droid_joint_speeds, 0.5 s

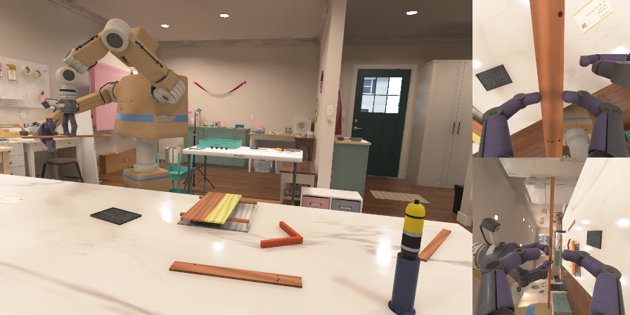R joints 67 23 -95 78 6 34 -113, 436 72 260, 0 100 0, 0 0 -100, 30, tips 0 -23 130, 0 23 130. L joints 132 4 -129 99 -49 35 -86, 391 119 256, 0 0 -100, 0 -100 0, 29, tips 0 24 130, 0 -22 130. Torso joints 513. Base. Camera 740 1362 378, -71 -68 -16, -70 72 4

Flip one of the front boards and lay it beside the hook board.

[0.00, -0.06, 0.01, -0.04, -0.01, -0.03, 0.00, 0.76, 0.000, 0.000, 0.000, 0.000, 0.000, 0.000, 0.00, 0.00, 0.00, 0.00, 0.00, 0.00, 0.00, 0.89, 0.000, 0.000, 0.000, 0.000, 0.000, 0.000, 0.000, 0.000, 0.000, 0.000]
